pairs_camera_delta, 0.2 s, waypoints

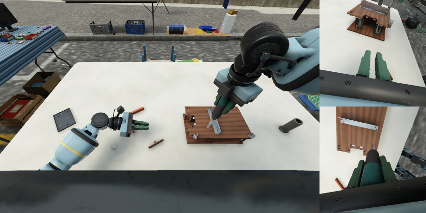R 221 -1 406, 3 61 79, 41 71 -57, 32. L -67 99 574, 95 15 29, 8 76 -65, 12. Base. Camera 608, 0 -62 -78

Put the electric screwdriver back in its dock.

R: position x=-37 y=-14 z=+7 rotation rx=-0.1 ry=-2.1 rz=-2.8 grip=-32 | L: position x=+4 y=-28 z=+18 rotation rx=+0.7 ry=+9.8 rz=+4.8 | base forward=+0 left=+0 turn_left=+0.0
